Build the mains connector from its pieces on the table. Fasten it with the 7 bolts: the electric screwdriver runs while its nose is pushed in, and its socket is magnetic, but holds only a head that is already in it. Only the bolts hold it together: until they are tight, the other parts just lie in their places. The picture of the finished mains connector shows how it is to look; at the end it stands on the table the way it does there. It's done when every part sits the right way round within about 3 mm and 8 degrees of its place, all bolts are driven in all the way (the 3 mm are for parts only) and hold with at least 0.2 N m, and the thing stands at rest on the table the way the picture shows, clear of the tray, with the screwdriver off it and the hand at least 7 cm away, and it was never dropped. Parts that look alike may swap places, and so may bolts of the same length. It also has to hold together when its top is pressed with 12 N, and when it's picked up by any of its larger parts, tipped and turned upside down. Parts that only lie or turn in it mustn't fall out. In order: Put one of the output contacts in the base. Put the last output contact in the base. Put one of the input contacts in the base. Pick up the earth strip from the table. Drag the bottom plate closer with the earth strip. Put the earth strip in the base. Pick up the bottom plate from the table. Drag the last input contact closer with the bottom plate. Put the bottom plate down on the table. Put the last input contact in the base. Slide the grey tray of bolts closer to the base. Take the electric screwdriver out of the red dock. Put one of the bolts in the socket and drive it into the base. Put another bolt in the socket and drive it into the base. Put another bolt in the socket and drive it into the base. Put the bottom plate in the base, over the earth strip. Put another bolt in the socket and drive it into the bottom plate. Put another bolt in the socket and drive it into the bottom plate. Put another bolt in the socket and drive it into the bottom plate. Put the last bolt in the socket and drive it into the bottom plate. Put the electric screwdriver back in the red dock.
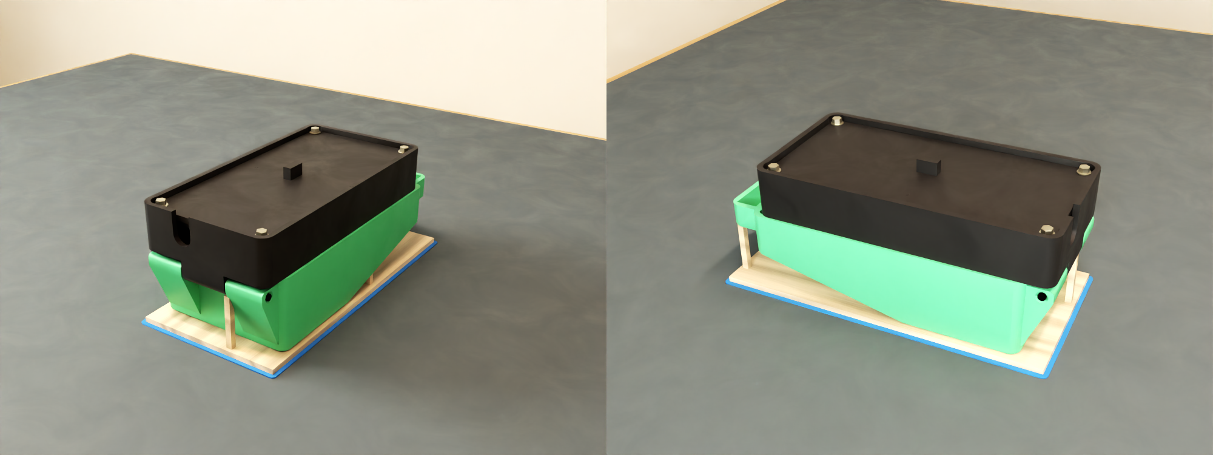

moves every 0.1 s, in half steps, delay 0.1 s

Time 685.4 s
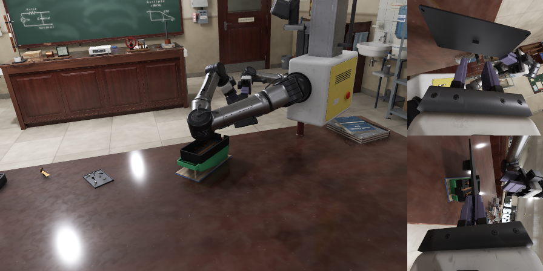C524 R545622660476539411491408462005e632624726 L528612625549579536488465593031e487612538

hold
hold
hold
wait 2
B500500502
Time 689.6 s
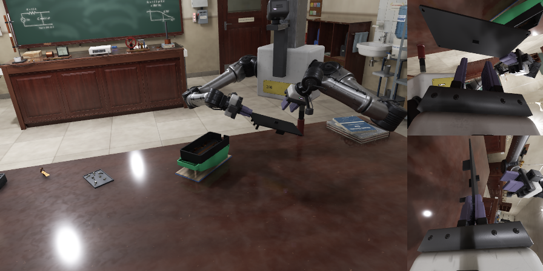C524 R547622587591539483538408494005e475625670 L583612573460579546408465480031e670612535

B483477581
B482479579
B482482577
B482484575
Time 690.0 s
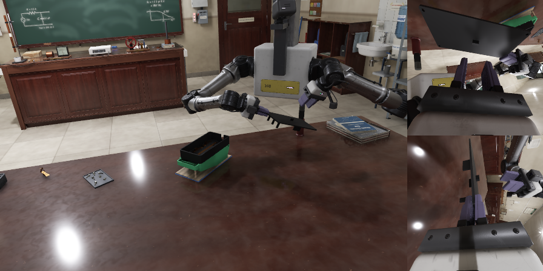C524 R568622587592539508539408504005e477625646 L606612583449579534417465456031e703612574

B483487571
B484489568
B485490565
B486492562
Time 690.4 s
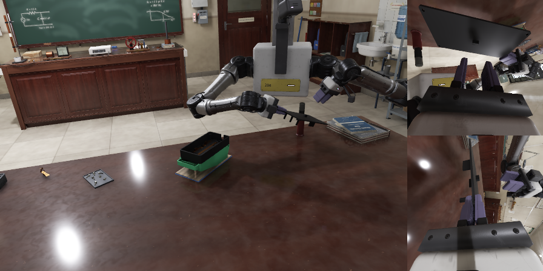C524 R584622590589539524537408511005e483625633 L623612593444579524426465442031e717612597

B487494558
B488495554
B489496551
B491497547
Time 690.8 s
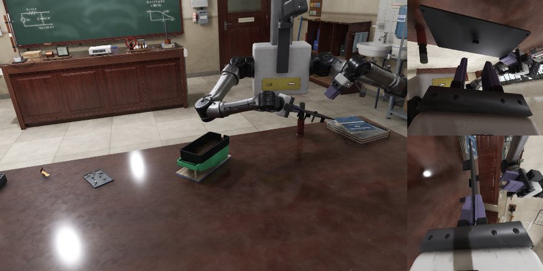C524 R600622594584539539535408517005e493625619 L638612604440579514437465431031e730612625

B492497543
B493498538
B494499534
B496499529
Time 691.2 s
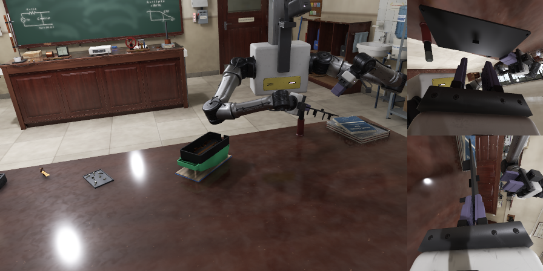C524 R613622599578539550532408522005e505625608 L649612614439579506447465423031e739612650

B497499525
B497499521
B497500516
B498500511
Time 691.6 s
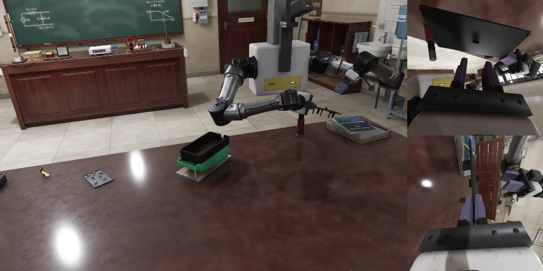C524 R619622601574539554531408524005e510625604 L654612618439579502452465420031e741612659

B499500506
hold
hold
hold
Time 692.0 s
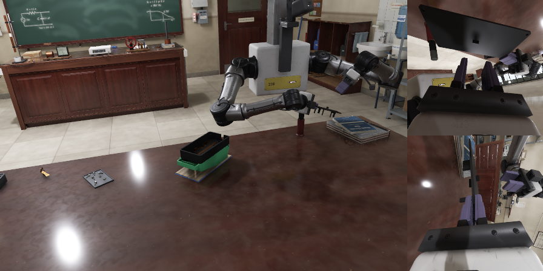C524 R621622602574539555531408524005e512625603 L655612619439579502453465419031e742612663

hold
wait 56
R496498497502502499500
R491498491501508497500 L502498499
R480496481499518498500 L505496497501500497500
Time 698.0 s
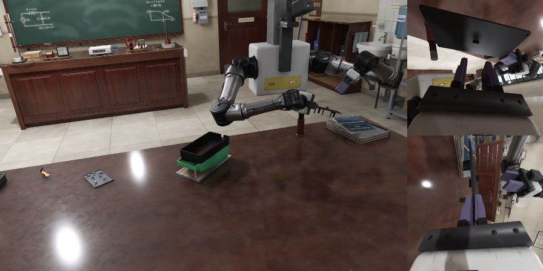C524 R620622602574539555531408524005e512625603 L655612619439579502453465419031e742612662

R470494471498526497500 L506496494500500496500
R461490462498532497500 L508496493500502496500
R456490458498536497500 L508494493500502496500
R456490458498538497500e438482528 L508494493499500494500
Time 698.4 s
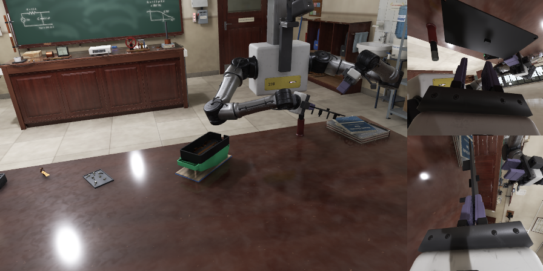C524 R615621596583539540533408520005e503624607 L657611618441580502452466419031e742611662

R456490458498538497500 L508494493499500494500
R455490456498536497500 L508494493499502494504
R453492457497536495500 L509494492499502494500
R453490457497536495500 L509494492500500496500
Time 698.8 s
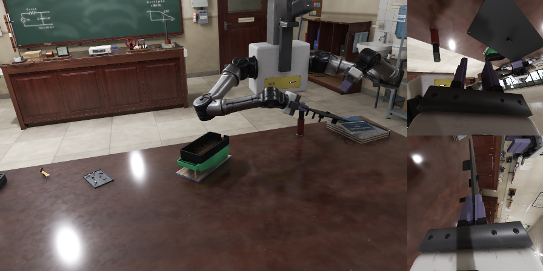C524 R605619587591538514536408512005e490620613 L658610617444583502450468420031e741610660

R453488457498538497500 L509494492500500496497
R453490457498538497500e456468527 L509494492499500494500
R453490457497538495500 L509494492499502494500
R453490457495536496500 L508494493500502496500
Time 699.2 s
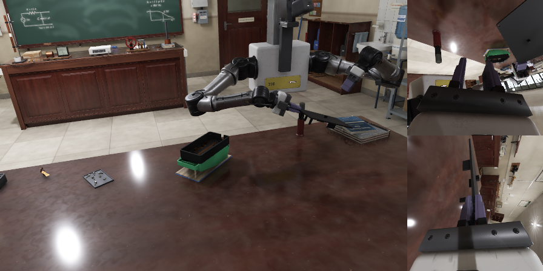C524 R595617577593536487536407503005e480615619 L660608615447585501448469420035e741608659

R451490458496536497500 L508494493500500496500
R451490457498538497500 L510494494499500494500
R451488458497538495500 L509494492499502494500
R451490458497538495500 L509494492499502494500
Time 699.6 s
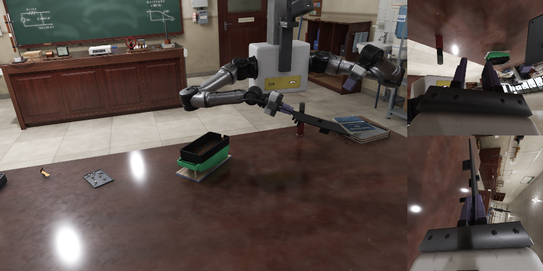C524 R583615567584533458534406494005e473611625 L662607614451587501446471421032e740607657

R451490457498538497500 L509494492500500496504
R451490457496536497500 L509494492500500496500
R449490458495536496500 L508494493499500494500
R449490458495538496500 L508494493499502494500
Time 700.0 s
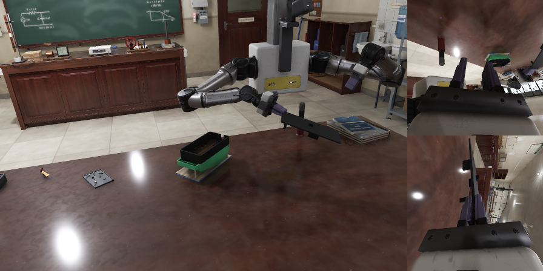C524 R574613559572531438530405488005e471614628 L664606612454589501445473421036e740606656

R450490459497538495500 L509494492500502496500
R450490459497538495500 L509494492502500495500
R450492459496538497500 L508492493499500494500
R448490460496538497500 L508492493499500494503
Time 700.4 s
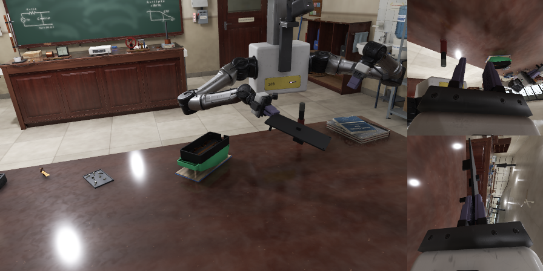C524 R563611550553528420523404482005e471618630 L666605611458591502443475421036e739605655

R446490461496538497500 L509494492500502496500
R446490461495538496500 L509494492500502496500
R446490461496536497500 L509494492499500494500
R440492471496534497500 L508494493499500494496
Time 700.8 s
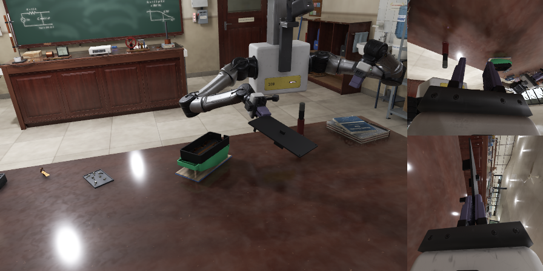C524 R550609541525525406515404479005e474622628 L668603609462592502442477422039e739603653

R431490488496532497500 L508494493499502494500e501486497
R422492507497528499500 L508494493500502496500
R413492526497522499500 L509494495500500496506e503480501
R407492534497520499500 L508494493499500494500
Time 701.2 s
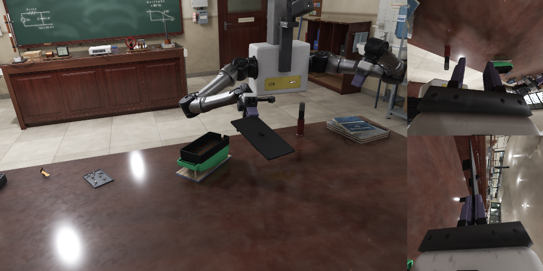C524 R537608539506524403510403477005e472622630 L670602608465594501440479422035e739601653

R404492538498520501500 L508492493499500494500e503478501
R403490540498520501500 L509492492500502496500
R403492540498520501500 L509494492500502496500e504478503
R404494542498520501500e454440574 L509494492499500494500
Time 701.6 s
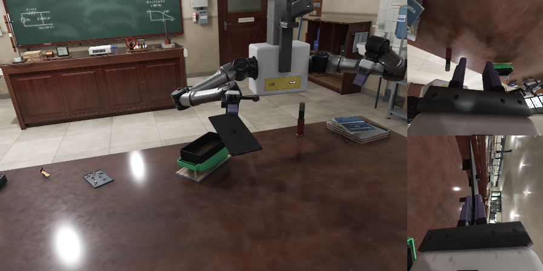C524 R514606548489523403506403476005e458612647 L672600606469595501439481423035e740596653

R404494542498520501500 L510492494499500494500
R403490540497520502500 L509492492500500496504
R403498540498520501500 L508498493500500496500e500488500
R403492540498520501500 L508494493499502494500
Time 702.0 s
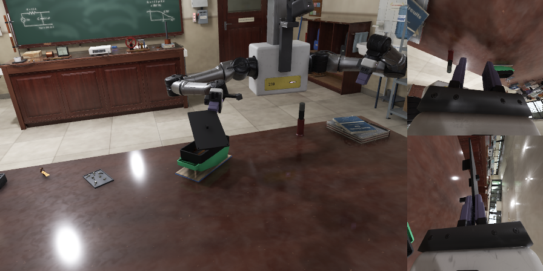C524 R496605555477522405503403476005e452600660 L674599605473596501438483423035e740593653

R403494540498520501500 L509492492499502494500e501480502
R402494541498520501500 L509494492500502496500
R403492543498520501500 L509492492500500496500e501480502
R403492543498520501500 L509494492499500494500
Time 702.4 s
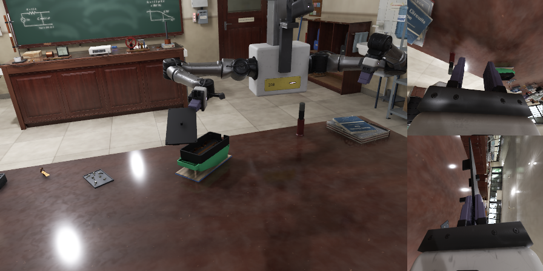C524 R473604565462521410500403477005e450575677 L676598604477597501437486424039e740589653

R404494542498520501500 L509494492499500494500e501480502
R404496542498520501500e509460545 L508496493501502493503
R405490544498520501500 L508492493e496486497
R404492545498520501500e513474539 L508494493500500496500
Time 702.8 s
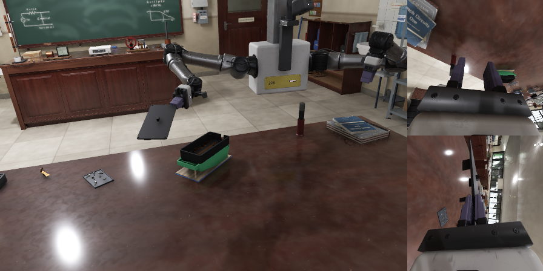C524 R453603574449521416497403478005e452565687 L678596602482598501435489424039e739586653

R404490545497522502500 L510490494499500494500
R403492543497520502500 L509492492499502494503
R404494542498520501500 L507496492500502496496e498486501
R405492544498520501500e509484520 L508494493500500496500
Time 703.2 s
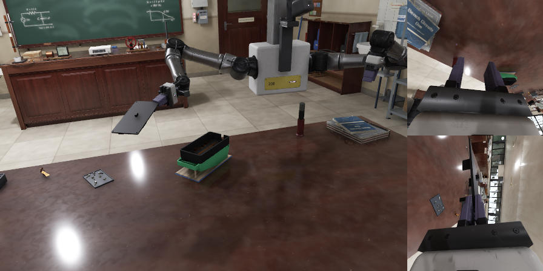C524 R434601582439520423494402479005e453560693 L680595601485599500435490425043e739584653

R405494544498520501500 L510492494499500494500
R426494532498516501500 L508494493
R463498516 Le499492503
hold
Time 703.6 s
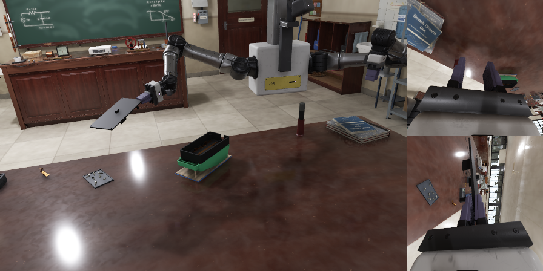C524 R415600591429520432491402481005e455557697 L681594599488599500434492425038e739581653

hold
hold
R499498498497500504500
hold
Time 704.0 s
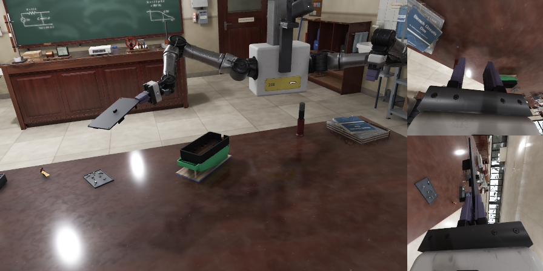C524 R415600592429520433491402481005e455557697 L682594599489599500434492425038e739580654

hold
hold
hold
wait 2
R485498506498504501500 L502498499499500498500
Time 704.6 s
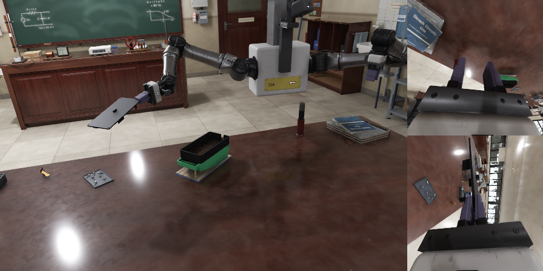C524 R415600591428519433492402481005e455558697 L682594599489599500434492425038e739580653

R447494525498512501500 L505496497500500496500
R416492538498518501500 L506494494500502496500e498484501
R404492545497520502500 L508494493500502496500
R405494544497520502500 L509494492499500494500e499482503
